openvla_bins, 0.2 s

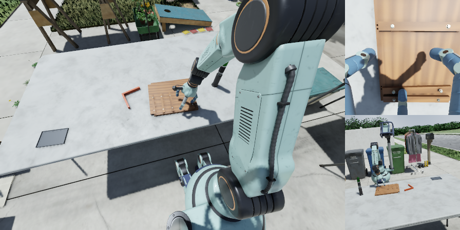R 70 -87 726, -23 49 84, 33 -77 54, 101, tips 0 -57 146, 50 29 147, -52 30 147. Base. Head -14 62. Camera 650, 0 -47 -88

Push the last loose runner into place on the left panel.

128 128 128 128 128 128 181 128 128 128 128 128 128 129 127 128 128 128 128 128 128
